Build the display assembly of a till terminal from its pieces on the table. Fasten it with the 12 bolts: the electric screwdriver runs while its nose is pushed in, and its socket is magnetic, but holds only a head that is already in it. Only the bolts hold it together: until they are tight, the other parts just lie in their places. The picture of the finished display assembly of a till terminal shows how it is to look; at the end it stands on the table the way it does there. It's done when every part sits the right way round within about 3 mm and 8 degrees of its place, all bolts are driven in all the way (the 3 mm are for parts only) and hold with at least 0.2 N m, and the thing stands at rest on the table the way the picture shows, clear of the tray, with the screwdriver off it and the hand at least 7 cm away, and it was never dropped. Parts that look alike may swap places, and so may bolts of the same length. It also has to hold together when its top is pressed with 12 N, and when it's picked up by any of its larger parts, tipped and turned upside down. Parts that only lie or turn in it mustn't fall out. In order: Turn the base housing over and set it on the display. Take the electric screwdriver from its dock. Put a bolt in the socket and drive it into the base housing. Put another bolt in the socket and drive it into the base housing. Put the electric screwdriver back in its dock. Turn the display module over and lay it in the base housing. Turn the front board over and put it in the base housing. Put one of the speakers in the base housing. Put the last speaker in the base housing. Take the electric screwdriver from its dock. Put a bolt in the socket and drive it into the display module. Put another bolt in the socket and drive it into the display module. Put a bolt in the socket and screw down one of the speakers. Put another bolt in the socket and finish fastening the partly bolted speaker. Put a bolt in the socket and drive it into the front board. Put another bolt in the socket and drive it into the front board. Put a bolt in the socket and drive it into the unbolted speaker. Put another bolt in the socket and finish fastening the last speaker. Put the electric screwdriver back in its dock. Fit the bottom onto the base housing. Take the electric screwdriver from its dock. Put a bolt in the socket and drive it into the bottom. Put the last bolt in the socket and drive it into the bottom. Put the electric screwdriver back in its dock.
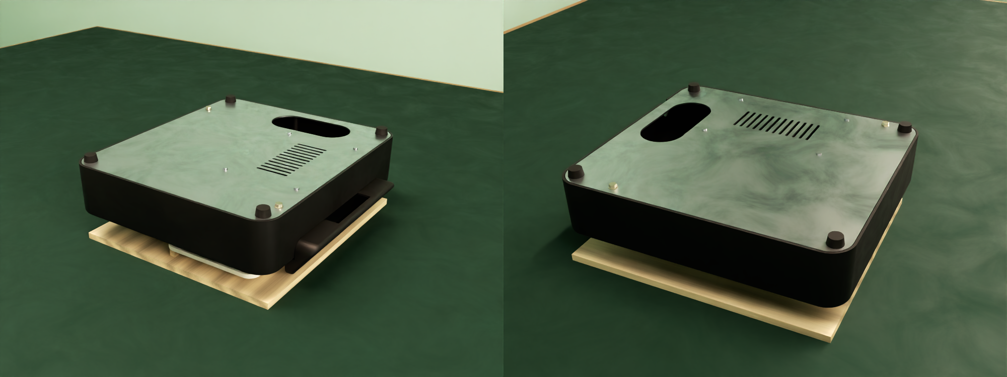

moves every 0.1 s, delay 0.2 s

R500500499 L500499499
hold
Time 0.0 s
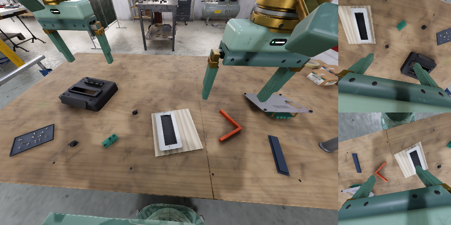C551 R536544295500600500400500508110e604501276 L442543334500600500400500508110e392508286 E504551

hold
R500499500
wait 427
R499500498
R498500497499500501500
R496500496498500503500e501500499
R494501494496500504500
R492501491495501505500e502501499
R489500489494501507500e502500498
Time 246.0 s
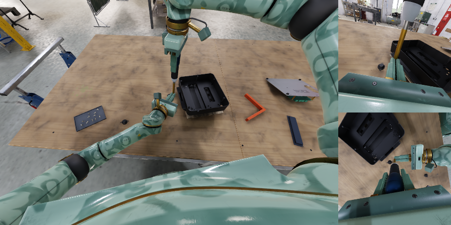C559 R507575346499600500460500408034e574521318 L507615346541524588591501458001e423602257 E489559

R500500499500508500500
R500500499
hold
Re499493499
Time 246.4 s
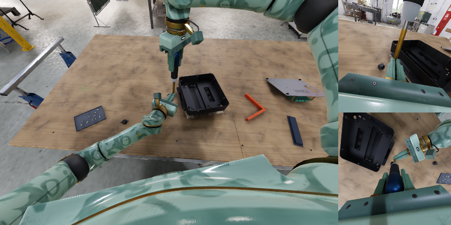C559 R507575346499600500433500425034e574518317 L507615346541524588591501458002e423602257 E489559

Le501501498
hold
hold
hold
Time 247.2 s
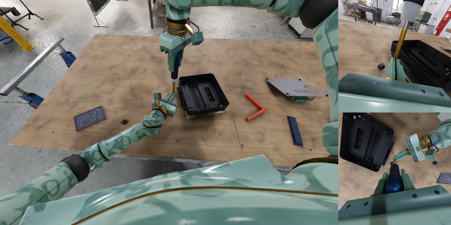C559 R507575346499600500434500425034e574516316 L507616346541524588591501458002e424602257 E489559

hold
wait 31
L500499500500500500514
L500499500500500500508
L500499499
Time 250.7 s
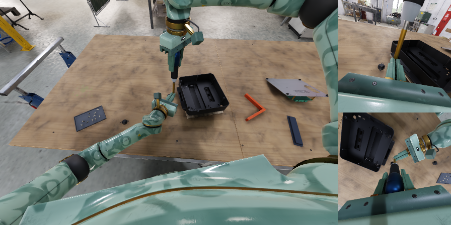C559 R507575346499600501434500425034e574516317 L507615346541524588591501458002e424602257 E489559

hold
hold
hold
R500496500
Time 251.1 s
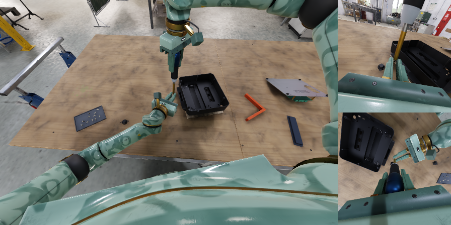C559 R507576346499600500434500425034e574516317 L507615346541524588591501458010e424602257 E489559

R500493500
R503489498
R507486496
R514485492 L497500499499500500500
R523488487 L491500498497499500500
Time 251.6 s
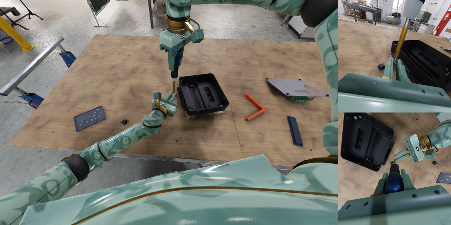C559 R507573346499600500434500425034e574515316 L507615346541524588591500458010e424602257 E489559

R533494482 L482500496492498499500
R542499479 L470501493487497499500
R545502477 L460502491482496499503
R544505477 L452501488479495499503
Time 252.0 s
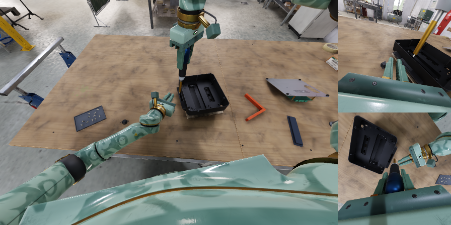C559 R516569341499600501434500425034e584512313 L503616345540529587591497459010e420601257 E489559

R539511479 L448500487477494499496
R530519484 L446502486476493499500
R519524490 L447503486476493499500
R510525495 L447504486477492500500
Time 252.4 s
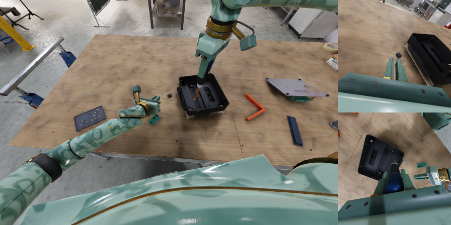C559 R534572332499600501434500425034e603515305 L483616340535552578594485468007e404594257 E489559

R504520498 L447504486477491501500
R502513499 L448502486477490502500
R501506499 L448502486477490502500
L447502485478489503500e482477497
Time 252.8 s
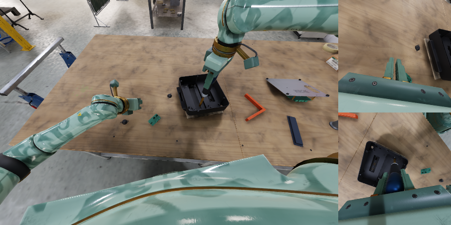C559 R540582329499600500434500425034e608521303 L461618334527575560596477486007e390583255 E489559

R500499499 L446501485478488504500
L445500485479488505500
L445500486479488506500
L446501487479488506500
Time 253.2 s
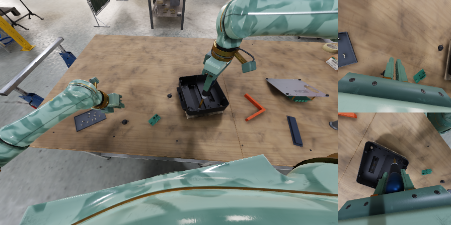C559 R540584329499600500434500425034e608522303 L439619329516592537598480508007e382573254 E489559

L452504488481489506500
L461509491485490505500
L472516494489493504500
L484520496493496503500
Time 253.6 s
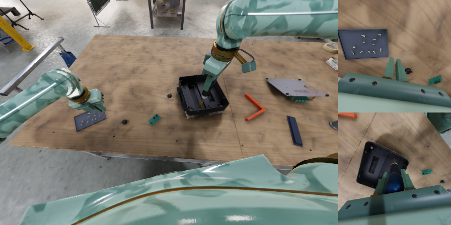C559 R540584329499600500434500425034e608522303 L417620323504599511596493528007e378565255 E489559

L492520497
L496514498
L499508499
hold
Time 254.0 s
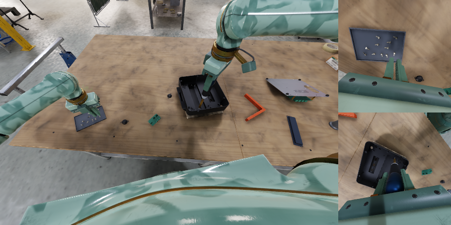C559 R540584329499600500434500425034e608522303 L409628321500600500594500535007e379566256 E489559

hold
L500499499
hold
hold
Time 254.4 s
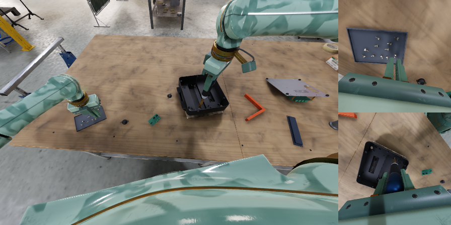C559 R540584329499600500434500425034e608522303 L409630321500600500594500535007e379567255 E489559

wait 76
R500500500
R499503500
R499504499
R500505499
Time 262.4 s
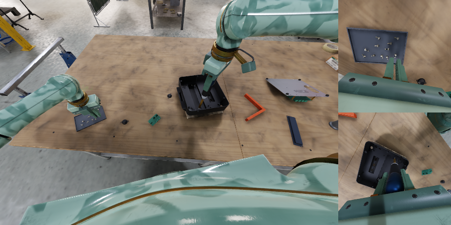C559 R540585329499600501434500425034e608522303 L409630321500600500594500535007e379567255 E489559

R500505499
R500504499
R500504499
R500504499
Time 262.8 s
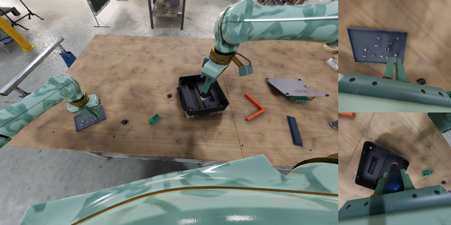C559 R540588329499600500434500425034e608524303 L408630321500600500594500535007e379567255 E489559

R500504499
R500505500
R500505500
R499505499
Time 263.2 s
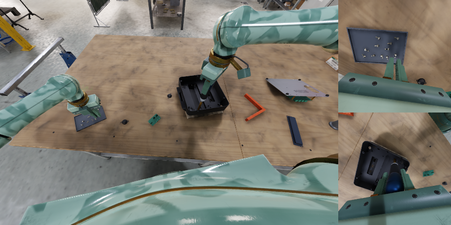C559 R540590329499600500434500425034e608525303 L409630321500600500594500535007e379567255 E489559

R500498499
hold
hold
R500499499
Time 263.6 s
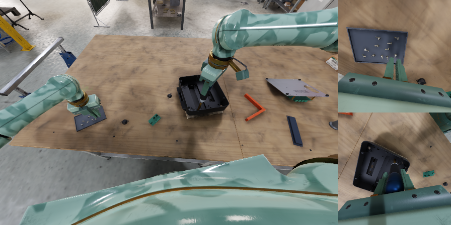C559 R540591329499600501434500425034e607526304 L409630321500600500594500535007e379567255 E489559

hold
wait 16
R499498500
R499496499
R499496499
